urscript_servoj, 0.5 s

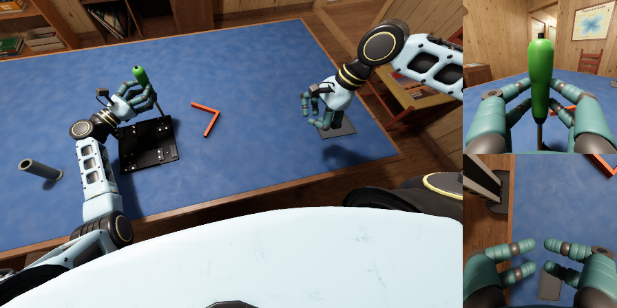R joints 41 88 -43 124 101 -82 28, 368 -303 951, -3 26 -97, 99 11 0, 9, tips 19 -13 109, 19 13 109, -19 13 109, -19 -13 109. L joints 19 4 12 76 89 -64 4, 623 158 931, 63 -77 3, -77 -63 0, 22, tips 19 20 130, 19 -18 130, -19 -18 130, -19 20 131. Torso joints 690. Base. Camera 115 -15 1369, 43 -10 -90, -22 -97 0
servoj([0.7188, 1.5407, -0.7532, 2.1572, 1.7627, -1.4262, 0.4816]) # right
rq_move(234) # right
set_thumb([0.019, -0.013, 0.109]) # right
set_index([0.019, 0.013, 0.109]) # right
set_middle([-0.019, 0.013, 0.109]) # right
set_ring([-0.019, -0.013, 0.109]) # right
servoj([0.3246, 0.0666, 0.2173, 1.3235, 1.5600, -1.1101, 0.0773]) # left
rq_move(205) # left
set_thumb([0.019, 0.020, 0.130]) # left
set_index([0.019, -0.018, 0.130]) # left
set_middle([-0.019, -0.018, 0.130]) # left
set_ring([-0.019, 0.020, 0.131]) # left
set_torso([0.690])
set_base([0.000, 0.000, 0.0000])

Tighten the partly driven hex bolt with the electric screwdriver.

servoj([0.7171, 1.5443, -0.7544, 2.1594, 1.7631, -1.4219, 0.4805]) # right
set_thumb([0.019, -0.012, 0.109]) # right
set_index([0.019, 0.012, 0.109]) # right
servoj([0.3274, 0.1031, 0.2454, 1.3210, 1.5854, -1.1467, 0.0834]) # left
rq_move(239) # left
set_thumb([0.019, -0.008, 0.117]) # left
set_index([0.018, 0.021, 0.104]) # left
set_middle([-0.020, 0.021, 0.105]) # left
set_ring([-0.019, -0.023, 0.102]) # left
